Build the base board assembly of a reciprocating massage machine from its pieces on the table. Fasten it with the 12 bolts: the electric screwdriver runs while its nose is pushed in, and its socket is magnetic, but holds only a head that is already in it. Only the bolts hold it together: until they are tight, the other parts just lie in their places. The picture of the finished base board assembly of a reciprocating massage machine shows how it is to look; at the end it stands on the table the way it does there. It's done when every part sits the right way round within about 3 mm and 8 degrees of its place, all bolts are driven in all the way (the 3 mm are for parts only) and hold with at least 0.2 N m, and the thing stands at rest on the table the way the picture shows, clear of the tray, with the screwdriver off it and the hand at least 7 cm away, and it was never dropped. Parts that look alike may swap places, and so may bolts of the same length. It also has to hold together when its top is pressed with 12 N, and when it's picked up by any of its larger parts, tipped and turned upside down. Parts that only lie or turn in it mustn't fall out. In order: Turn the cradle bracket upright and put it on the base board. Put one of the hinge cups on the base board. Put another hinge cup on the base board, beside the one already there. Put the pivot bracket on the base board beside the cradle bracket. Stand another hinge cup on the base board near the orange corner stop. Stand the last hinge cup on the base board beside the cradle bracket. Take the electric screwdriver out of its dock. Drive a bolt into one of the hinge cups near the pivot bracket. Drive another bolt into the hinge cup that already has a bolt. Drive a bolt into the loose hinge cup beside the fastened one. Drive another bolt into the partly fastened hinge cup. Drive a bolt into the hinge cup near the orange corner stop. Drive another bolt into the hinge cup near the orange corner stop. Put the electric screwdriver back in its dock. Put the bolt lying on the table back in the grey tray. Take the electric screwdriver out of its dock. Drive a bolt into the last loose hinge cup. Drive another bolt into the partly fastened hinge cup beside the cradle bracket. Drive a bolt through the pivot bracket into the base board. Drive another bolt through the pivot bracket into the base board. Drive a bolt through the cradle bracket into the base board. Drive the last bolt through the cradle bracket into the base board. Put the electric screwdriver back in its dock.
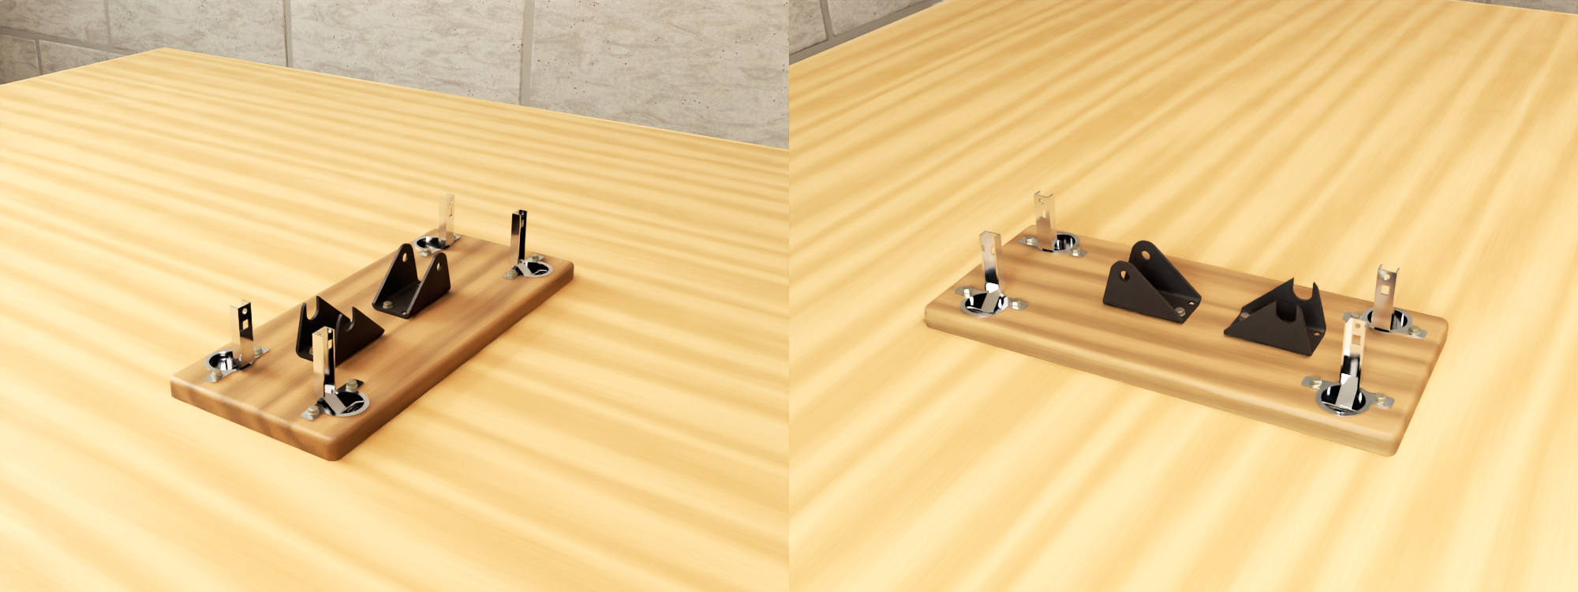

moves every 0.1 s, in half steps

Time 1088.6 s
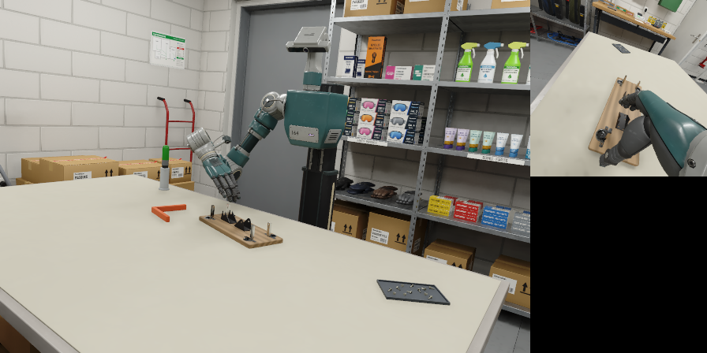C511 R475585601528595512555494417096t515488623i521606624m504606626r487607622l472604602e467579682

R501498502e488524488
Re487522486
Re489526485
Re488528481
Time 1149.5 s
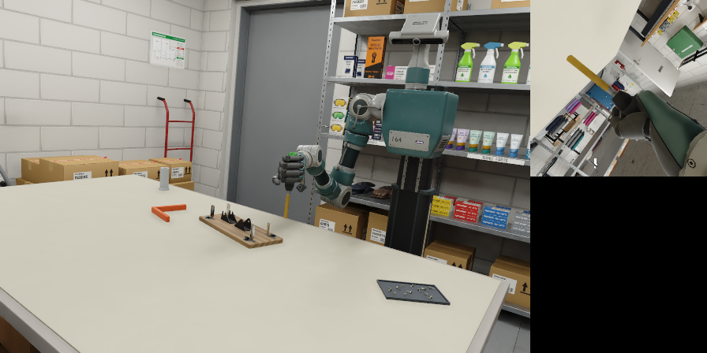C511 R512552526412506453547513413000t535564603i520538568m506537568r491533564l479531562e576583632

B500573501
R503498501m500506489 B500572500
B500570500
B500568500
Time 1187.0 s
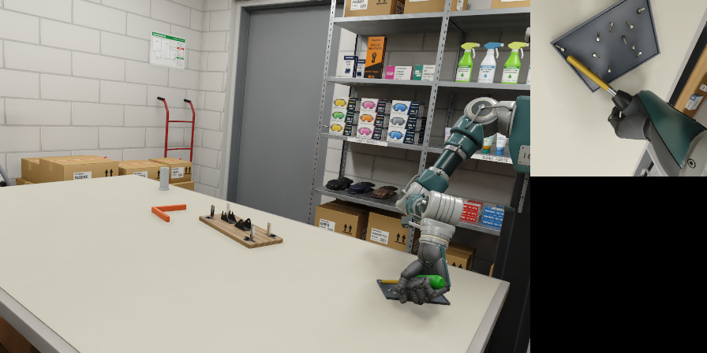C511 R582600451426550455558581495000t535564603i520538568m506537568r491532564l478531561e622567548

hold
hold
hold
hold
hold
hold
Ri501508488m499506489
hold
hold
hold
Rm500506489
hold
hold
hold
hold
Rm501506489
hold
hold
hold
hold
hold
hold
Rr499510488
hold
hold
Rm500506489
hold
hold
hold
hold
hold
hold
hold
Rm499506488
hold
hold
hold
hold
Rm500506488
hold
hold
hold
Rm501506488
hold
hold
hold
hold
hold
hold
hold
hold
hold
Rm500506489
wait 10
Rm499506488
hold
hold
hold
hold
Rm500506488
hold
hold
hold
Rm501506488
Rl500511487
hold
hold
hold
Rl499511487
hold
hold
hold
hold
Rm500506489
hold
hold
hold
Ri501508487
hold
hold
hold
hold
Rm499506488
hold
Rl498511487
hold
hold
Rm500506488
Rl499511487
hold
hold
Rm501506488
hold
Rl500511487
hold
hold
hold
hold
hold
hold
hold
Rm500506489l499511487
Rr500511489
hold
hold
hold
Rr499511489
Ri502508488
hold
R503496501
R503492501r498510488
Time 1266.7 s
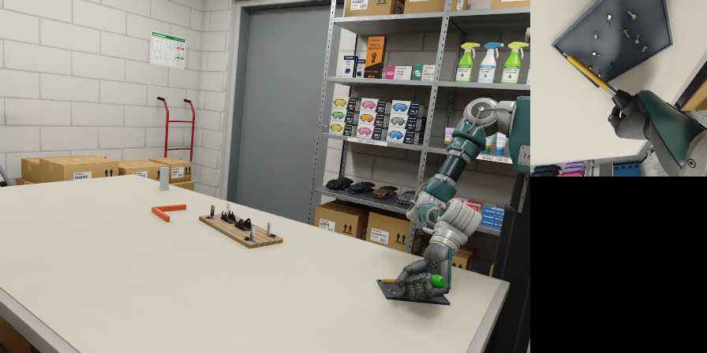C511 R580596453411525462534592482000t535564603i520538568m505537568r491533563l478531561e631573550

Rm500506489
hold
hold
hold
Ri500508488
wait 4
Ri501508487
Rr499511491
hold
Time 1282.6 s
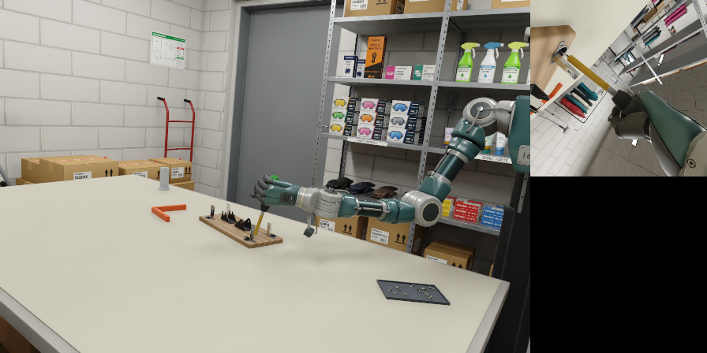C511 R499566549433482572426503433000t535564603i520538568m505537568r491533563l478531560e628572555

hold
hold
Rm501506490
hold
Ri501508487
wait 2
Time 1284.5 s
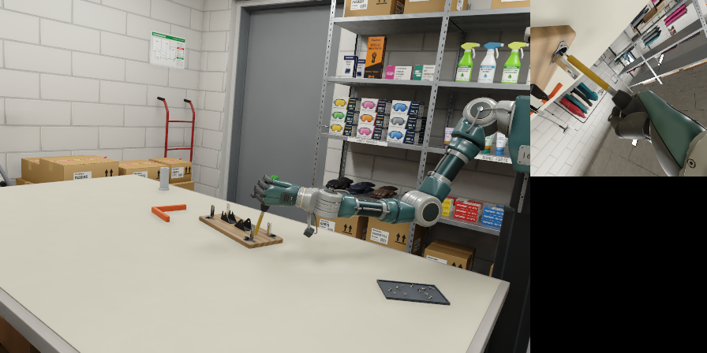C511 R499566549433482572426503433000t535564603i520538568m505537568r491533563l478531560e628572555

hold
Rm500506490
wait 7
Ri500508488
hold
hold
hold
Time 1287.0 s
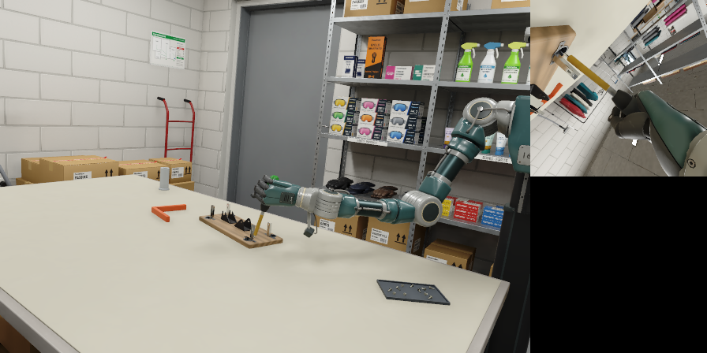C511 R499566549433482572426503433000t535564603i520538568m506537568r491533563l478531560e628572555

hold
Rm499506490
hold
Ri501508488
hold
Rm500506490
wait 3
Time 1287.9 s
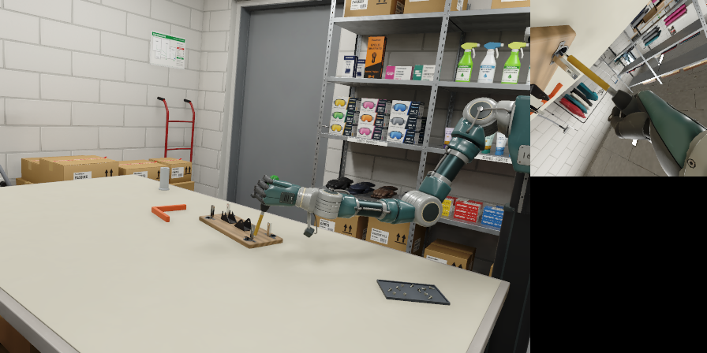C511 R499566549433482572426503433000t535564603i520538568m505537568r491533563l478531560e628572555

hold
hold
hold
Rr498511492
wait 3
Ri500508488
hold
Rr499511491
Rm501506490
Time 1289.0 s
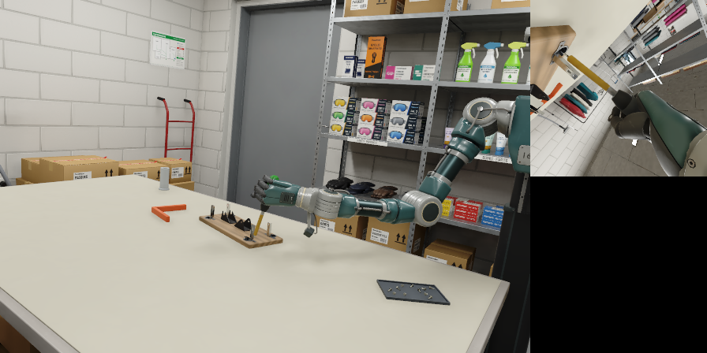C511 R499566549433482572426503433000t535564603i520538568m505537568r491533563l478531560e628572555

hold
Ri501508488
Rm500506490
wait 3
Ri502508488
R502500499
R499506498
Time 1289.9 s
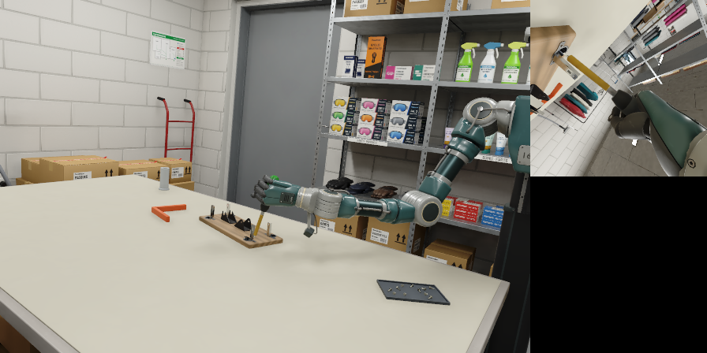C511 R499566549433482572426503433000t535564603i520538568m506537568r491533563l478531560e628572555

R497508499
R499508498
R504504498
R506500498
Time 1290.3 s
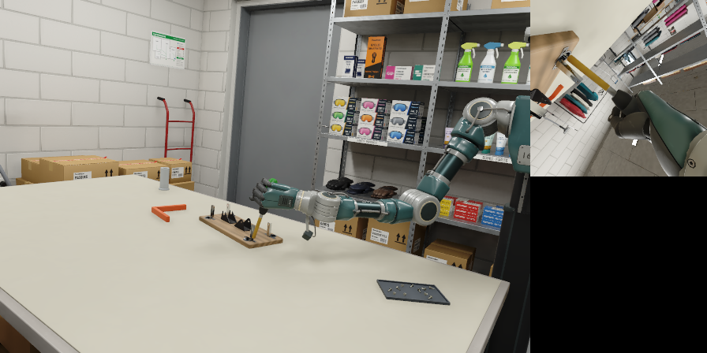C511 R498568548433482572426503433000t535564603i520538568m506537568r491533563l478531560e627572556

R506502498
R507502497
hold
R507502497i501508488
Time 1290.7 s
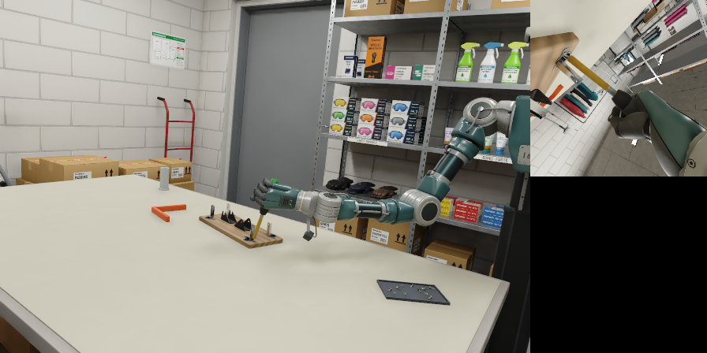C511 R499568548434482572426503433000t535564603i520538568m506537568r491533563l478531560e627572556

hold
R504502498497500497500m499506490
R500502500496500495500
R500502500498500494500r499511492
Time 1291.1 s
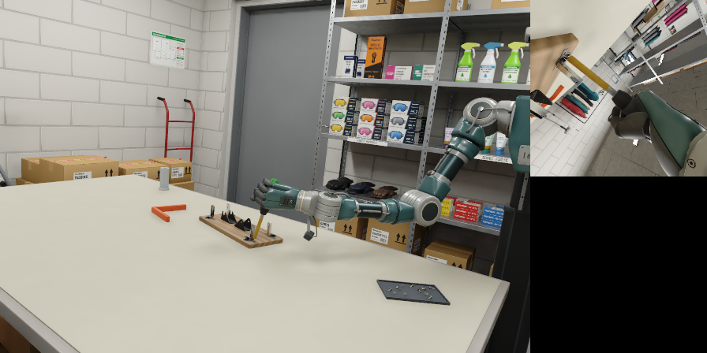C511 R499568548433483573426503433000t535564603i520538568m505537568r491533563l478531560e628572555

R500502500498500494500
R499502503496500495500
R497502503496500495500r499511491
R497502503496500495500m500506489
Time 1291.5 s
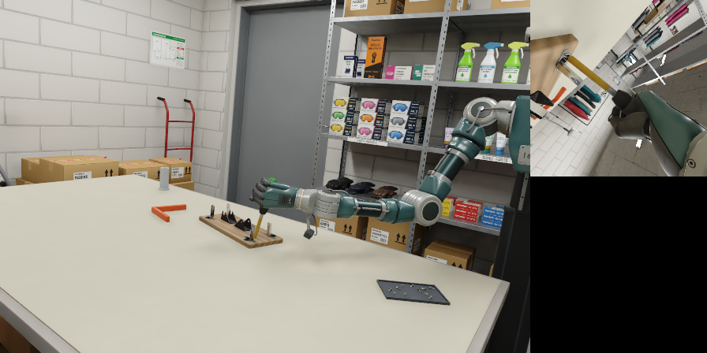C511 R498569548433486573426504433000t535564603i520538568m505537568r491533563l478531560e627572553

R497502503496500495500
R499502503498500494500
R499502503498500496500i500508488m501506489
R499502503498500496500
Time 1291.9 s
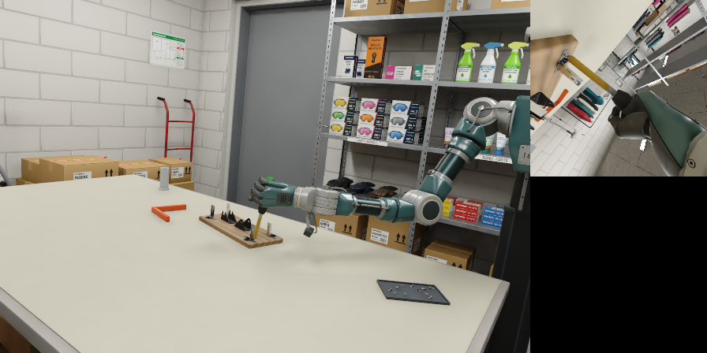C511 R497569549433490573426506433000t535564603i520538568m505537568r491533563l478531560e627571552

R497502503496500495500
R497502503
R499502503498500496500i501509488
R499502503498500496500
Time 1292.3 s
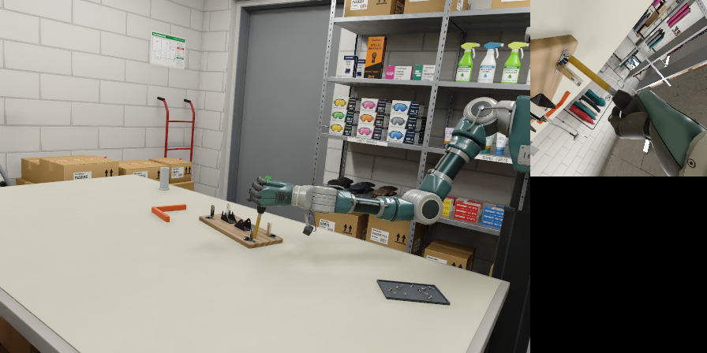C511 R496569549432493573427506432000t535564603i520538567m506537568r491533563l478531560e626570550

R498502505498500496500
R498502505498500496500i501509489m500506489
R498502505498502496500
R498502505498500496500r499510490
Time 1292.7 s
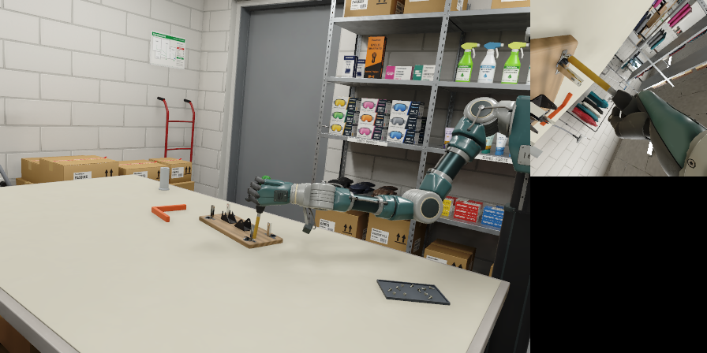C511 R494570550432497573427508433000t535564603i520538568m506537568r491533563l478531560e625569549

R498502505498500496500
R500502504498500496500
R500502504498500496500
R500502504498500496500
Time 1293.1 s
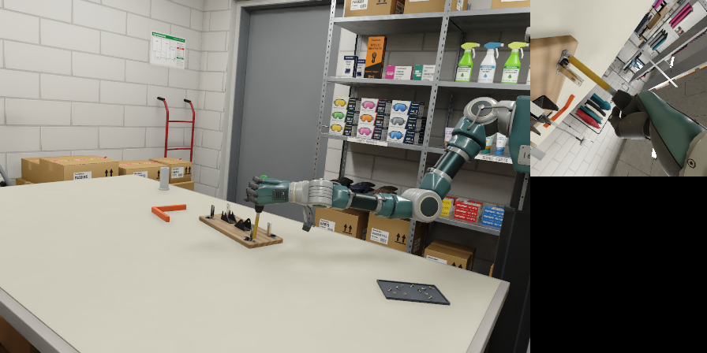C511 R493570551432500573427509432000t535564603i520538568m506537568r491533563l478531560e624568548

R500502504
R500502504498502496500
R498502505498500496500
R498502505498500496500
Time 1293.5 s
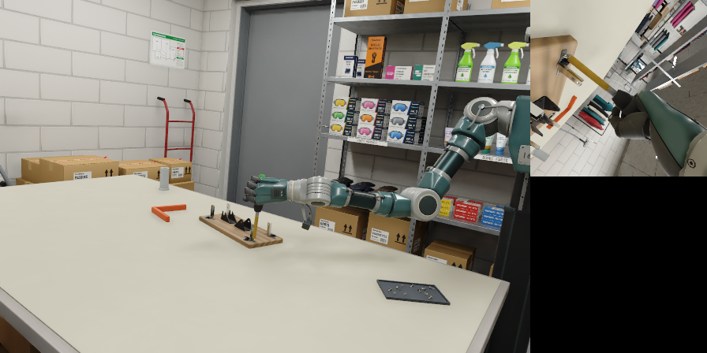C511 R492570551432504573427509432000t535564603i520538568m506537568r491533563l478531560e623568548

R500502504
R500502504499500498500
hold
hold
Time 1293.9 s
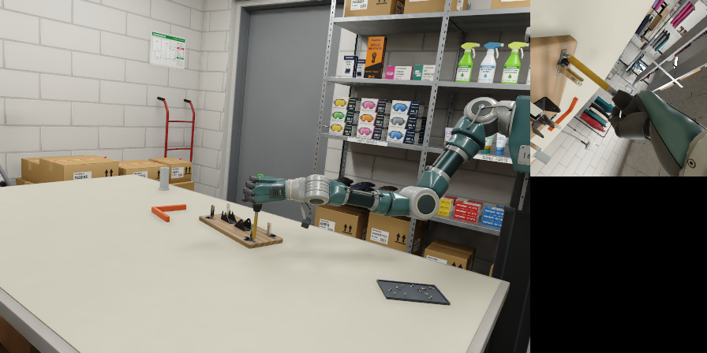C511 R491571552432506573428510432000t535564603i520538568m506537568r491533563l478531560e622567548

hold
Ri502509490r499511491l500510488
hold
hold
hold
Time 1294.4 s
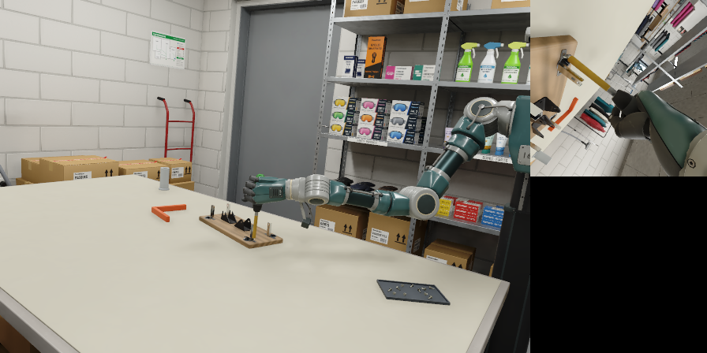C511 R491571552432506573428510432000t535564603i520538568m506537568r491533563l478531560e622567548

hold
hold
hold
Rr498511491
Ri501508489
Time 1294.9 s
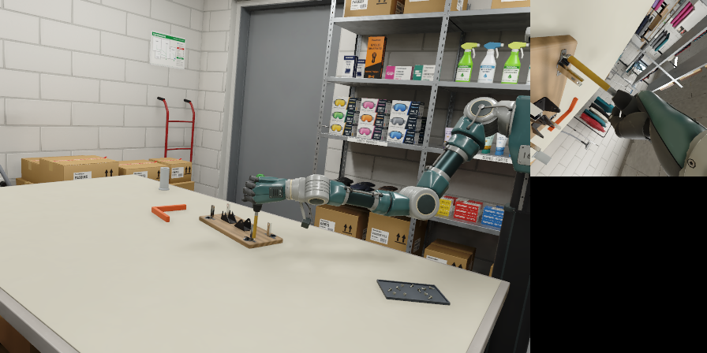C511 R491571552432506573428510432000t535564603i520538568m506537568r491533563l478531560e622567548

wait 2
Ri501508488
hold
Rr499511491
Rm499506489
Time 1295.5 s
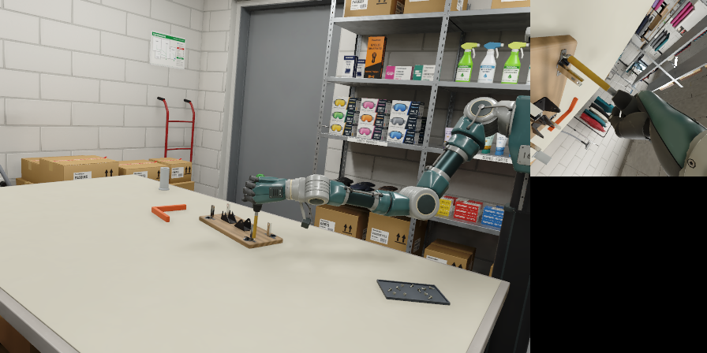C511 R491571552432506573428510432000t535564603i520538568m506537568r490533563l478531560e622567548

hold
hold
hold
hold
Rm500506489
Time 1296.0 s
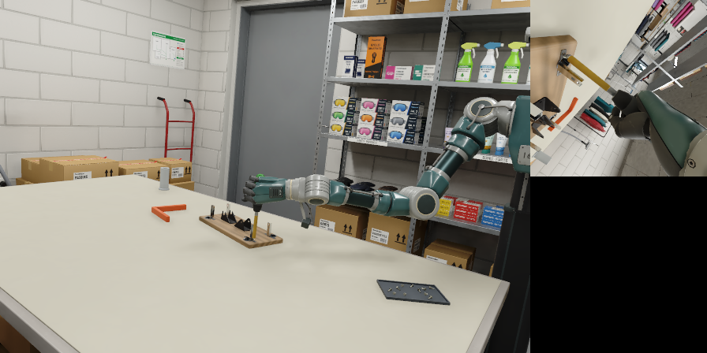C511 R491571552432506573427510432000t535564603i520538568m505537568r491533563l478531560e622567548

hold
hold
hold
Rm501506489
hold
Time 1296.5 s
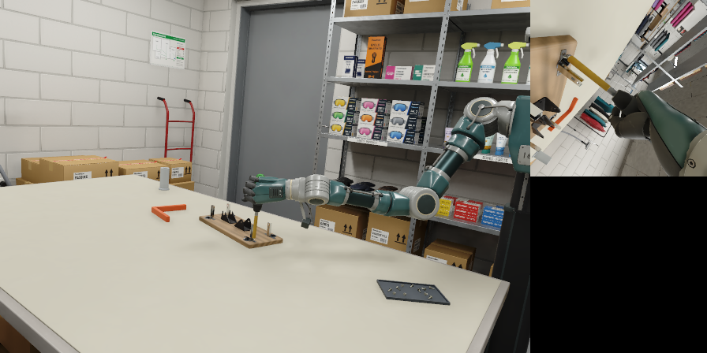C511 R491571552432506573427510432000t535564603i520538568m505537568r491533563l478531560e622567548

hold
hold
hold
R503502503
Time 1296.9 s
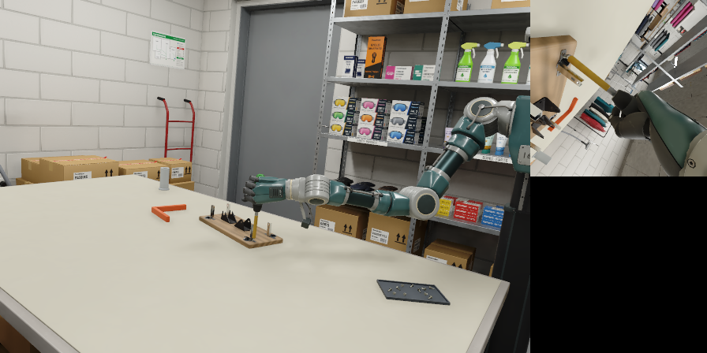C511 R491571552432506573428510432000t535564603i520538568m506537568r491533563l478531560e622567548

hold
R503498503m500506489l499510488
R503494503
R507490501504502505500
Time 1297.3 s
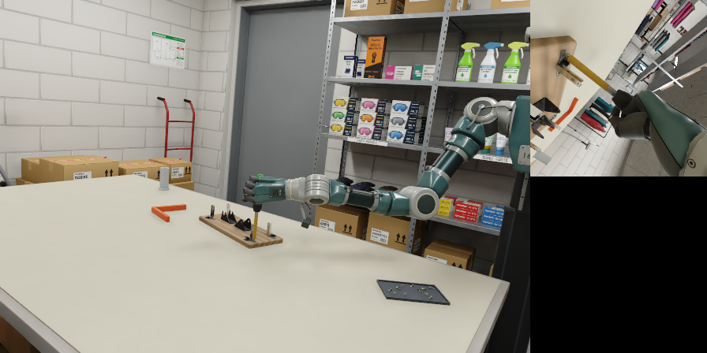C511 R491571552432506573428510432000t535564603i520538568m506537568r491533563l478531560e622567548

R514482496507502510500e511504489
R525480492509500516500
R531482487514500522500
R529488486515500524500i501508487
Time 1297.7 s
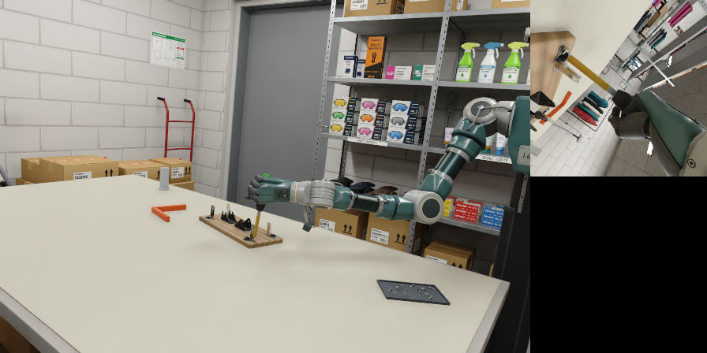C511 R495568550433493573426507433000t535564603i520538568m506537568r491533563l478531560e627570548

R523492488510500519500
R515494494505500513500
R507494497
Rm499506489
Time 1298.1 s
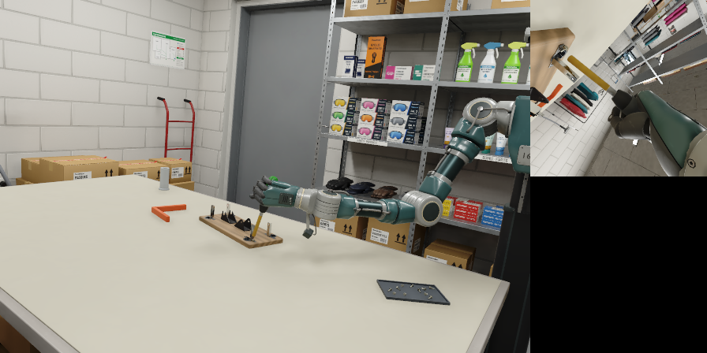C511 R498567548434482573426503433000t535564603i520538567m506537568r491533563l478531560e628572553

R503496501500500500500
Ri500509489
hold
Rm500506489
Ri501509489l500510488
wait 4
Rr499511492
hold
Rm501506489
Rr499511491
Ri501509490
hold
hold
hold
